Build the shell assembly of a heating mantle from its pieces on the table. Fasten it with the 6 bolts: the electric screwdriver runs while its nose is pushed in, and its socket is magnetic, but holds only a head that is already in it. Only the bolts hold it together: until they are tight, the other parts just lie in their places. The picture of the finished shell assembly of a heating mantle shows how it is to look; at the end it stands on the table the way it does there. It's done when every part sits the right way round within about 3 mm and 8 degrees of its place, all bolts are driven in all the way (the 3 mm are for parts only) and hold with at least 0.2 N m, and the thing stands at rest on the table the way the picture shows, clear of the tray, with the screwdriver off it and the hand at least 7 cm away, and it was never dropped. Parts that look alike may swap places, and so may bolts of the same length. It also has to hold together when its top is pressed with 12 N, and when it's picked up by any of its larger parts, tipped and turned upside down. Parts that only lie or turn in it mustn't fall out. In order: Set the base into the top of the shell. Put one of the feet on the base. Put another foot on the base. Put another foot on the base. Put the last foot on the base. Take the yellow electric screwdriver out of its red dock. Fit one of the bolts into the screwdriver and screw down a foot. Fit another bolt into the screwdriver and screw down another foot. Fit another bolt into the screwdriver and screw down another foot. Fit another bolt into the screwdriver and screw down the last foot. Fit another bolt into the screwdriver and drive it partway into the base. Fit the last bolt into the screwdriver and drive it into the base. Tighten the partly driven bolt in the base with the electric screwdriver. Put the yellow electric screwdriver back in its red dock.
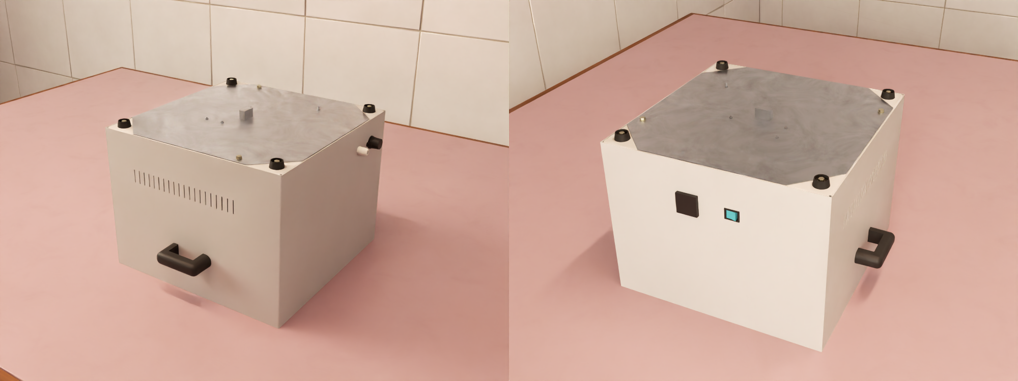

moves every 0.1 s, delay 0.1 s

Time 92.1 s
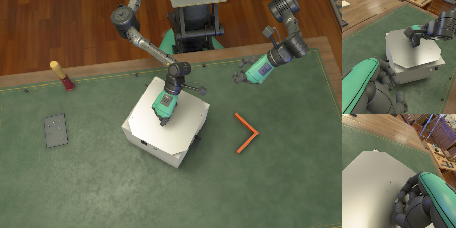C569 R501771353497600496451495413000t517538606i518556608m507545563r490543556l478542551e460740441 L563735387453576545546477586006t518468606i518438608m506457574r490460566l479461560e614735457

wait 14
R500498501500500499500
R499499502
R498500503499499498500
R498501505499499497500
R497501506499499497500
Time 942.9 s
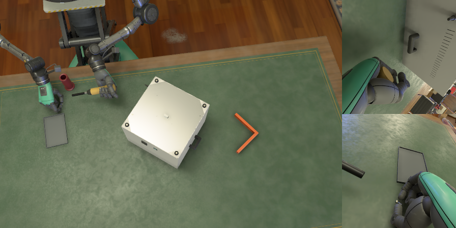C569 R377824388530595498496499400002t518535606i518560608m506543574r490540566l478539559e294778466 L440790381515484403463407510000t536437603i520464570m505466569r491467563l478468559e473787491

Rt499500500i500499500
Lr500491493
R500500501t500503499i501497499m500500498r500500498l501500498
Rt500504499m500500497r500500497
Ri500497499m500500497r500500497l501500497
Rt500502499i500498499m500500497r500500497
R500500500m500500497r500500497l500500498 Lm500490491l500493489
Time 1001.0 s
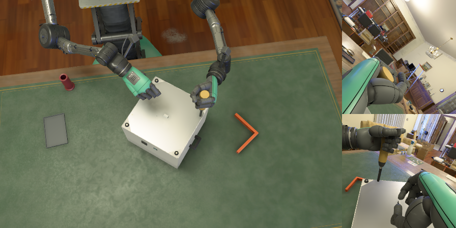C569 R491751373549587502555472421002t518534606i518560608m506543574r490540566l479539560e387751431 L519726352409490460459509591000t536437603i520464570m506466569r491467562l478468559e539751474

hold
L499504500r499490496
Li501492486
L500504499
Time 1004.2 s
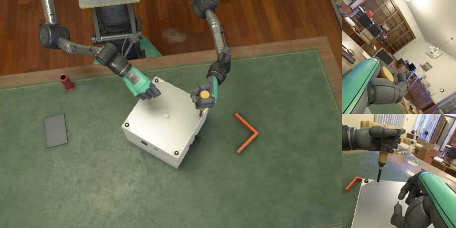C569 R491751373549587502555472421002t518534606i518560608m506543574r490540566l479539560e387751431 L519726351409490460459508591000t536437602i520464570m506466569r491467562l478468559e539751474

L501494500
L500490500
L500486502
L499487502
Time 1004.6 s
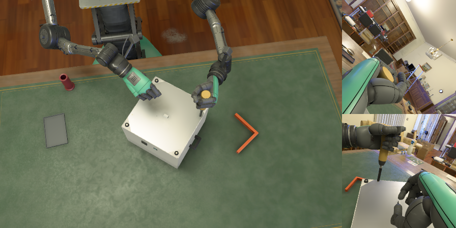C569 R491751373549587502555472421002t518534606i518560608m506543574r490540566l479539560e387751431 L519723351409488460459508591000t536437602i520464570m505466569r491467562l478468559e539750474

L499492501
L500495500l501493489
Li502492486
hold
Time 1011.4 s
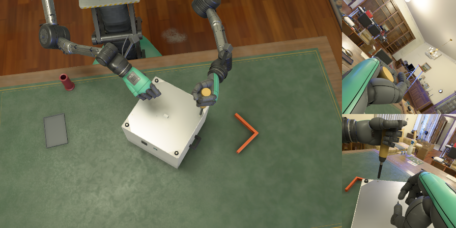C569 R491751373549587502555472421002t518534606i518560608m506543574r490540566l479539560e387751431 L520721351409488460459508591000t536437603i520464570m505466569r491467562l478468559e539750473

Le491510496
hold
Ll500492490
hold
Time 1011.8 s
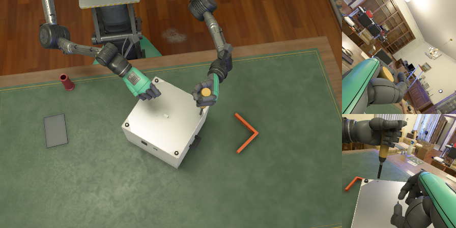C569 R491751373549587502555472421002t518534606i518560608m506543574r490540566l479539560e387751431 L519721351409488460459508591000t536437602i520464570m505466569r491467562l478468559e536753472

Li501492486
hold
Lr499490496
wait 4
Lm500490491
hold
hold
hold
R499498501
R497492501500501500500
R490492501500504501500
R474504503501513502500
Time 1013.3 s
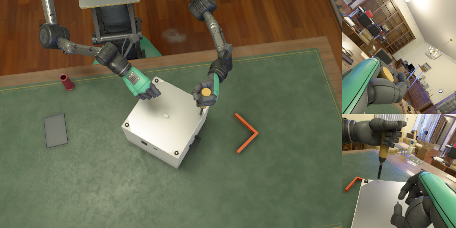C569 R491749373549587502554472421002t518534606i518560608m506543574r490540566l479539560e386751430 L520721351409488460459508591000t536437602i520464570m506466569r491467562l478468559e536753472

R460517505502520503500
R453523503502524503500
R454523502502525504500
R455524502502525504500
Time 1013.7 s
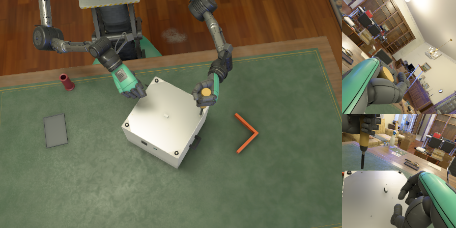C569 R474757373544589490530475408002t518534606i518560608m506543574r490540566l479539560e375759434 L519721351409488460459508591000t536437602i520464570m506466569r491467562l478468559e536753472

R457523502502524505500
R460521502502522504500
R466516502502519503500e486506506
R476511502502513503500
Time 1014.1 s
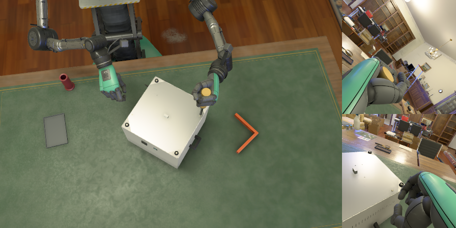C569 R457766373535591479499478402002t518534606i518560608m506543574r490540566l479539560e368765438 L520721351409488460459508591000t536437602i520464570m506466569r491467562l478468559e536753472

R486506502501508502500 Li500492486
R494503501
R498501501500501501500
Lm500489492
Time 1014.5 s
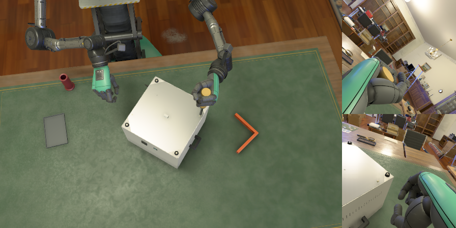C569 R451768373531592477490479403002t518534606i518560608m506543574r490540566l479539560e366765438 L519721351409488460459508591000t536437603i519464570m506466569r491467562l478468559e536753472

hold
Li501492486
hold
hold
Lm500490491
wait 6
Li502493486
hold
L499496501
L498490501
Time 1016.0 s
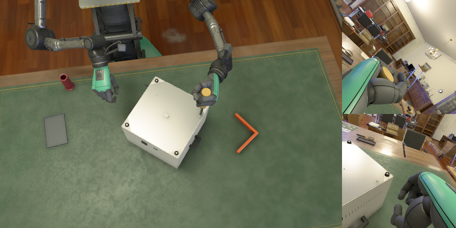C569 R451768374530593477490479403002t518534606i518560608m506543574r490540566l479539560e366765438 L519721351409488460459508591000t536437603i520464570m506466569r491467562l478468559e537753472

L488484504500504499500
L472481507500510499500l500492491
L459482508500515500500
L454484507500516500500
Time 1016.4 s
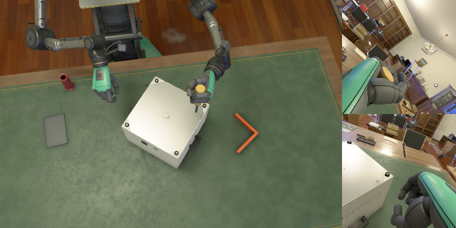C569 R451768374530593477490479403002t518534606i518560608m506543574r490540566l479539560e366765438 L512715353406488469468508594000t536437603i520464570m506465569r491467562l478468559e536751471

L453488507500516499500i501492486r500490495e489494485
L452492508499516499500
L452496508499517499500l500493490
L451498508500517500500r499490495
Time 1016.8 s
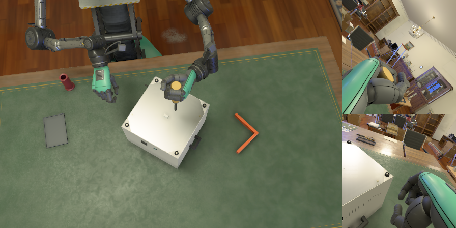C569 R451768374530593477490479403002t518534606i518560608m506543574r490540566l479539560e366765438 L489711357401488495494509599000t536437603i520464570m506465569r491467562l478468560e530750463

L452499508500516500500e483496484
L452502508500516499500
L453504508500516499500
L451506509500516499500l501493490
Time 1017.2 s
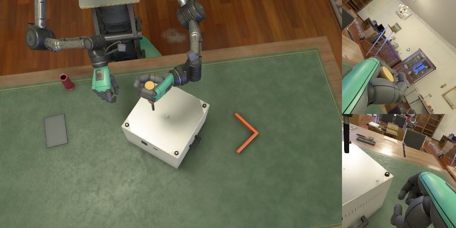C569 R451768374530593477490479403002t518534606i518560608m506543574r490540566l479539560e366765438 L469712361402488518517509598000t536437603i520464570m506465569r491467562l478468560e521748456

L455509508499515499500
L464514506499512499500m499490491
L477516503500508500500
L490514502500504500500
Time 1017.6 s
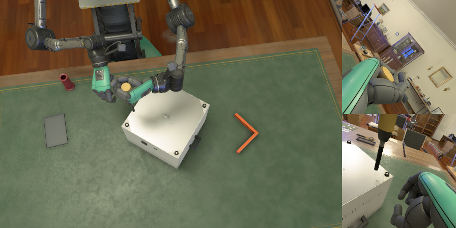C569 R451768374530593477490479403002t518534606i518560608m506543574r490540566l479539560e366765438 L454718363407488535534509593000t536437603i520464570m505465569r491467562l478468559e511748451

L498508501l500493489
L500503501
Lm500490491
Li500492486r499490496
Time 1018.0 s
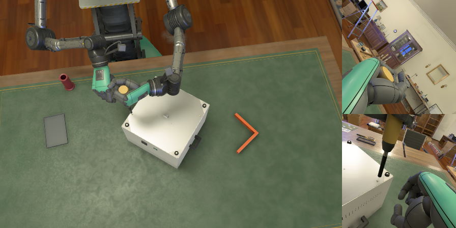C569 R451768374530593477490479403002t518534606i518560608m506543574r490540566l479539560e366765438 L453720364408488536535509593000t536437603i520464570m505466569r491467562l478468559e510749451

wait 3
L500499501499500499500
hold
Ll501492490
Li501492486
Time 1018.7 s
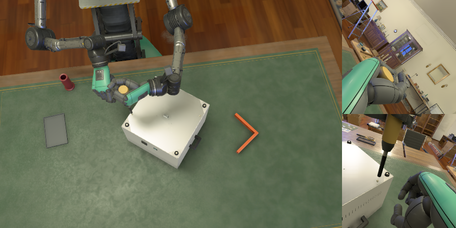C569 R451768374530593477490479403002t518534606i518560608m506543574r490540566l479539560e366765438 L453720364408488536535510593000t536437603i520464570m505466569r491467562l478468559e511749451

hold
hold
Lm500490491
hold
hold
hold
hold
hold
Ll500493490
Li502493486
hold
hold
hold
hold
hold
hold
Li501492486
hold
hold
hold
hold
hold
hold
hold
hold
Ll501492490
hold
hold
hold
Li500492486
hold
hold
hold
Lr499490496
hold
Li501492486l500493490
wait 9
L500500501
L500501502
L500502502
L500502501i502493486
L500503501
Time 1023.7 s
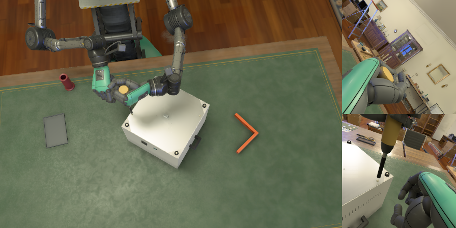C569 R451768374530593477490479403002t518534606i518560608m506543574r490540566l479539560e366765438 L453721364408488536535509593000t536437603i520464570m505466569r491467562l478468559e511750451

L499504501
L499504501
L499504501
L500503501
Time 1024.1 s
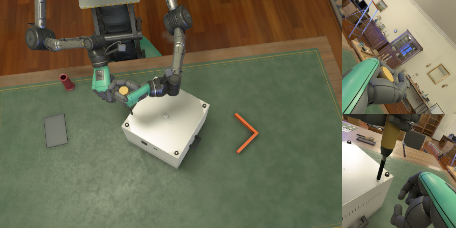C569 R451768374530593477490479403002t518534606i518560608m506543574r490540566l479539560e366765438 L453723364408488536535510593000t536437603i520464570m505466569r491467562l478468559e510751452

L500502501l501492490
Li501492486
L500501501
hold
